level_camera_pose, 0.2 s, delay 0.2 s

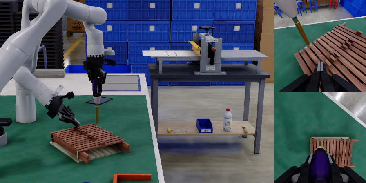R -177 431 1801, 2 100 1, 59 0 -81, 34. L -272 582 1759, 72 70 1, -7 8 -99, 0. Camera 669, 0 24 97, 100 0 0
R456608700502600501559500419034 L432646690572570501493508401000

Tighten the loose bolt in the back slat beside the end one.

R456607700502600501559500419024 L432647690571570501493509401000
